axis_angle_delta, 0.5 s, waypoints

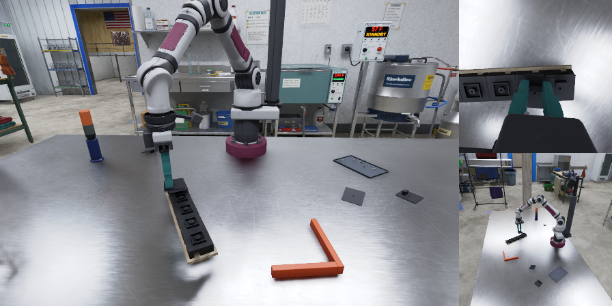R 404 -195 845, -2 -1 -100, -94 -33 2, 17. Camera 896 -5 1137, -91 -7 -40, -7 100 -1

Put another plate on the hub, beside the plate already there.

position: 0.6 1.7 -2.0; rotation: 0.03 -0.06 1.00 7.6; gripper: 1.2
